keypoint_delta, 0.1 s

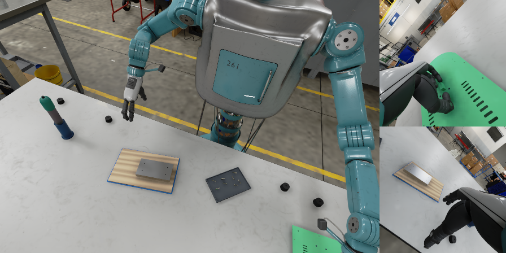R -172 599 580, 3 100 7, -37 8 -92, 96, tips 15 -12 123, 21 106 124, 4 106 125. L 436 719 20, -1 100 -6, 32 6 95, 20, tips 17 -23 107, 17 -71 108, 6 -44 74. Base. Camera 1490, 5 77 64, 100 -7 0

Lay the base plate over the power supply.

L500500500498500495502500505t500495500i500505500m500500500
